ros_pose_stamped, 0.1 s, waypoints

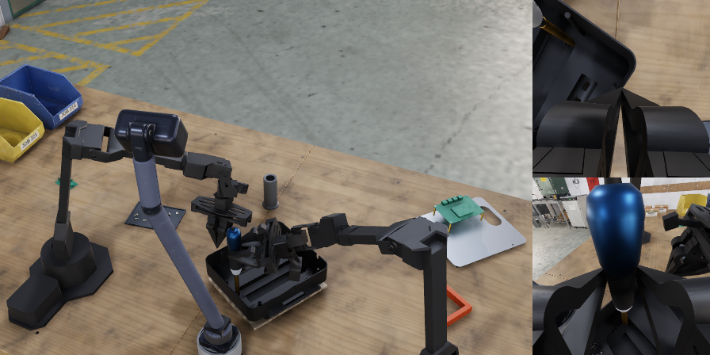R 152 32 166, -33 89 -33, 94 34 -2, 29. L 221 116 100, -25 0 -97, -2 100 1, 0. Camera -810 -521 1282, 70 34 -63, 42 -91 -2
right_pose: {position: {x: 0.1518, y: 0.0323, z: 0.1662}, orientation: {x: -0.472, y: -0.665, z: -0.326, w: 0.478}}
right_gripper: {position: 0.0293}
left_pose: {position: {x: 0.2213, y: 0.1156, z: 0.1005}, orientation: {x: 0.012, y: -0.992, z: -0.004, w: 0.124}}
left_gripper: {position: 0.0000}

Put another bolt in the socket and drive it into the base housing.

right_pose: {position: {x: 0.1511, y: 0.0307, z: 0.1699}, orientation: {x: -0.470, y: -0.664, z: -0.330, w: 0.479}}
right_gripper: {position: 0.0248}
left_pose: {position: {x: 0.2227, y: 0.1137, z: 0.0968}, orientation: {x: 0.012, y: -0.992, z: -0.006, w: 0.125}}
